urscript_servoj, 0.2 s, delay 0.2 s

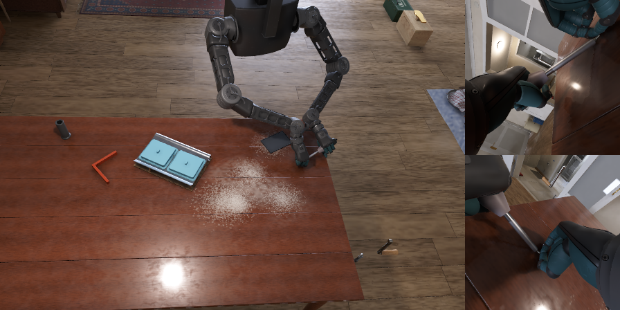R joints 63 11 -94 71 29 -59 76, 599 31 -5, 0 0 -100, 100 7 0, 0, tips 17 41 106, 20 51 107, 6 45 63, -10 43 56. L joints 34 36 -70 93 -31 -62 67, 614 196 23, 53 40 -75, -85 24 -48, 0, tips 36 -63 103, 20 -35 71, 6 -34 70, -9 -30 65. Torso joints 419. Base. Camera 1389 -764 1419, -53 27 -80, 35 93 8
servoj([1.0927, 0.1954, -1.6373, 1.2460, 0.5063, -1.0313, 1.3316]) # right
rq_move(255) # right
set_thumb([0.017, 0.041, 0.106]) # right
set_index([0.020, 0.051, 0.107]) # right
set_middle([0.006, 0.045, 0.063]) # right
set_ring([-0.010, 0.043, 0.056]) # right
servoj([0.5930, 0.6314, -1.2150, 1.6229, -0.5416, -1.0759, 1.1617]) # left
rq_move(255) # left
set_thumb([0.036, -0.063, 0.103]) # left
set_index([0.020, -0.035, 0.071]) # left
set_middle([0.006, -0.034, 0.070]) # left
set_ring([-0.009, -0.030, 0.065]) # left
set_torso([0.419])
set_base([0.000, 0.000, 0.0000])

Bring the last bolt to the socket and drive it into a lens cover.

servoj([1.0909, 0.1952, -1.6389, 1.2442, 0.5066, -1.0313, 1.3313]) # right
set_thumb([0.021, 0.061, 0.091]) # right
set_index([0.023, 0.033, 0.093]) # right
set_middle([0.006, 0.045, 0.064]) # right
servoj([0.5950, 0.6178, -1.2181, 1.6165, -0.5454, -1.0872, 1.1492]) # left
set_thumb([0.034, -0.065, 0.102]) # left
set_index([0.021, -0.044, 0.057]) # left
set_middle([0.005, -0.045, 0.060]) # left
set_ring([-0.010, -0.040, 0.053]) # left
set_base([0.000, 0.000, 0.0003])
